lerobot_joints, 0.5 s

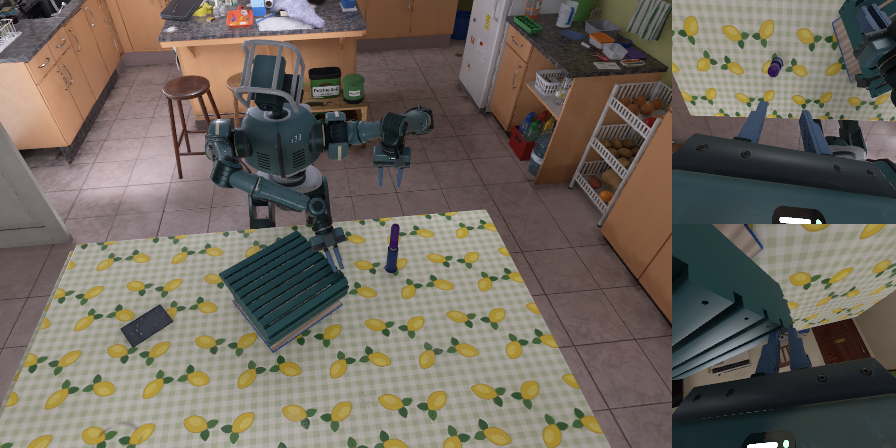R joints 108 -9 -116 80 -117 51 -84, 544 166 191, 66 27 -70, -27 96 12, 13. L joints 136 63 -103 97 -66 115 26, 388 352 404, 0 0 -100, -18 -98 0, 46. Torso joints 353. Base. Camera 1468 93 1283, -72 6 -70, 9 100 -2
{"right_j1.pos": 107.6, "right_j2.pos": -9.5, "right_j3.pos": -116.5, "right_j4.pos": 80.1, "right_j5.pos": -117.4, "right_j6.pos": 50.8, "right_j7.pos": -83.9, "right_grip.pos": 12, "left_j1.pos": 135.9, "left_j2.pos": 63.4, "left_j3.pos": -103.2, "left_j4.pos": 97.0, "left_j5.pos": -65.6, "left_j6.pos": 115.0, "left_j7.pos": 26.2, "left_grip.pos": 42, "t1.pos": 353.4, "forward.pos": 0.0, "left.pos": 0.0, "turn_left.pos": 0.0}

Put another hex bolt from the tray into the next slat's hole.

{"right_j1.pos": 110.3, "right_j2.pos": -1.8, "right_j3.pos": -113.5, "right_j4.pos": 89.2, "right_j5.pos": -117.3, "right_j6.pos": 53.3, "right_j7.pos": -74.9, "right_grip.pos": 18, "left_j1.pos": 135.9, "left_j2.pos": 63.3, "left_j3.pos": -103.2, "left_j4.pos": 96.9, "left_j5.pos": -65.6, "left_j6.pos": 115.0, "left_j7.pos": 26.2, "left_grip.pos": 42, "t1.pos": 353.3, "forward.pos": 0.0, "left.pos": 0.2, "turn_left.pos": 0.0}
